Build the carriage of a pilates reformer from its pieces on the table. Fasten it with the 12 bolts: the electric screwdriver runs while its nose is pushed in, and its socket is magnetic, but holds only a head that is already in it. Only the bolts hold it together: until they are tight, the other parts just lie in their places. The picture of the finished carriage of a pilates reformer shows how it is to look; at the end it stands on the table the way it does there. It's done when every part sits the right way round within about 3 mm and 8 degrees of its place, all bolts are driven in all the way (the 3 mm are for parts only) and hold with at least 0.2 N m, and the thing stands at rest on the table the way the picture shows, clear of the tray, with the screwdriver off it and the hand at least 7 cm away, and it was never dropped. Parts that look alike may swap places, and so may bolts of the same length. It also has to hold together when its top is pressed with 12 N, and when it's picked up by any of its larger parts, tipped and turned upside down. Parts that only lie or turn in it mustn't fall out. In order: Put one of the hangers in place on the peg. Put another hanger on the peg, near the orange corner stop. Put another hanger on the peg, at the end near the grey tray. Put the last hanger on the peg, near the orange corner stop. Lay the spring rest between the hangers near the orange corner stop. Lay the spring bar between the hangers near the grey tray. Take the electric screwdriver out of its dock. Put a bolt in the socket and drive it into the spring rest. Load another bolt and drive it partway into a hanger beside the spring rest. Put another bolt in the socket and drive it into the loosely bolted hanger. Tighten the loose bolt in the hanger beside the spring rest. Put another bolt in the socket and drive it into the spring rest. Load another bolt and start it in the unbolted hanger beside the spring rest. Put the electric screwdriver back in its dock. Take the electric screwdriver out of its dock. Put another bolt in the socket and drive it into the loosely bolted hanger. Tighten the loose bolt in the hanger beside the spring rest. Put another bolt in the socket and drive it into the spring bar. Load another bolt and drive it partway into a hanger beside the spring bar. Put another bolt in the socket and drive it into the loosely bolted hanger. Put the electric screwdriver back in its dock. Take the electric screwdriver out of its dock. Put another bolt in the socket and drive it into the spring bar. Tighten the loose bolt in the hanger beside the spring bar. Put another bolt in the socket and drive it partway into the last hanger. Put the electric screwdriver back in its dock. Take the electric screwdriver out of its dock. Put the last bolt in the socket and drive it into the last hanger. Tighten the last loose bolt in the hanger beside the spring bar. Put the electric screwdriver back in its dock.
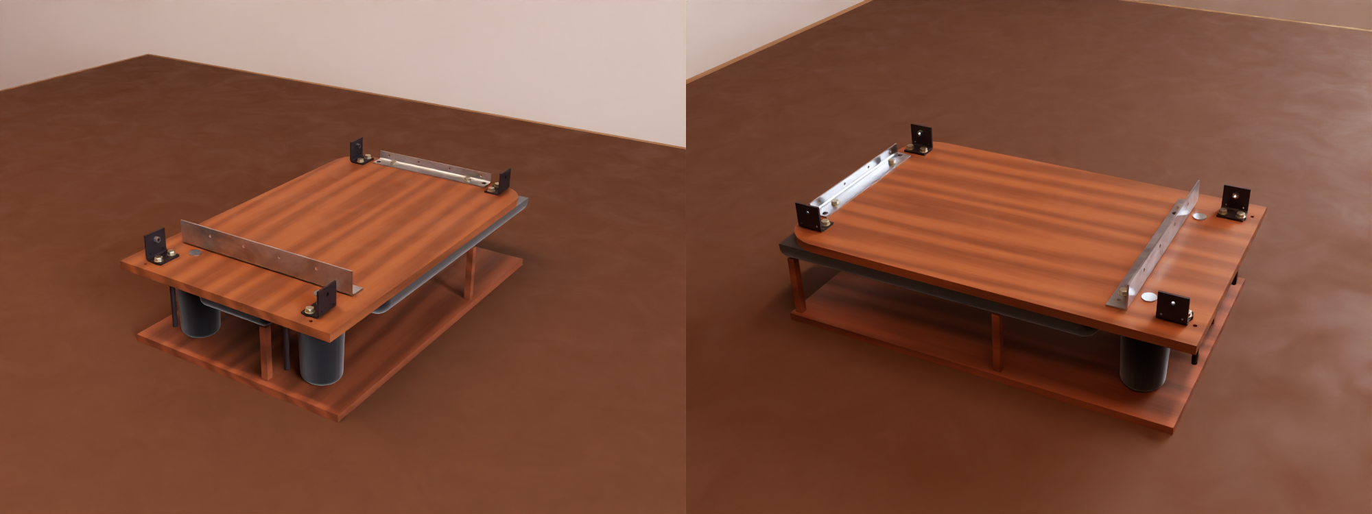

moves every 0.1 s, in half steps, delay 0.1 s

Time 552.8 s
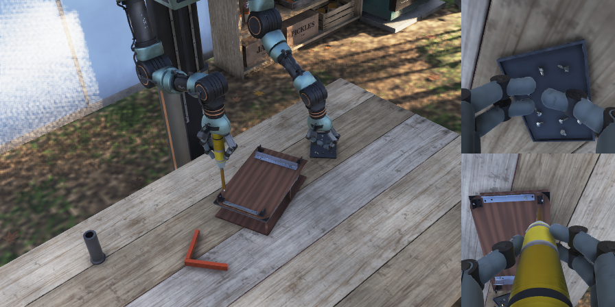C539 R470751558501600499413501549024t500479645i512519646m488520646e420711618 L559807630518598501412516545005t500512629i512490630m488490631e510709686

hold
hold
hold
hold
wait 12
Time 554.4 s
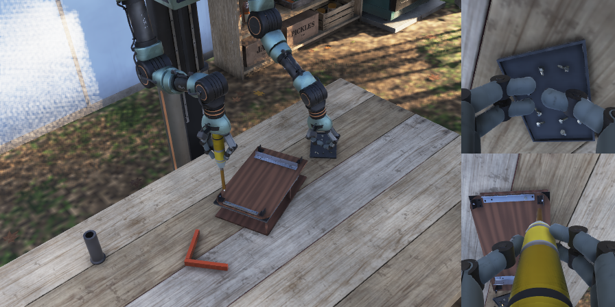C539 R470751558501600499413501549024t500479645i512519646m488520646e420711618 L559807630518598501412516545005t500512629i512490630m488490631e510709686

hold
hold
hold
hold
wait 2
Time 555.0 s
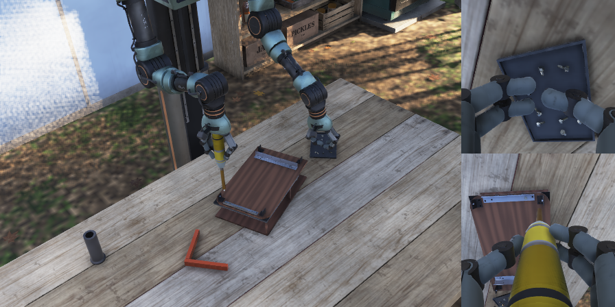C539 R470751558501600499413501549024t500479645i512519646m488520646e420711618 L559807630518598501412516545005t500512629i512490630m488490631e510709686

hold
hold
hold
hold
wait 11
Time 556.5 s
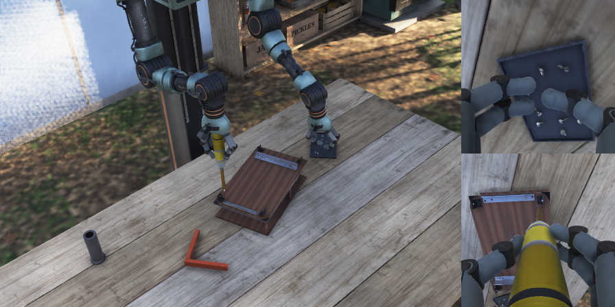C539 R470751558501600499413501549024t500479645i512519646m488520646e420711618 L559807630518598501412516545005t500512629i512490630m488490631e510709686

Ri500482493
hold
hold
hold
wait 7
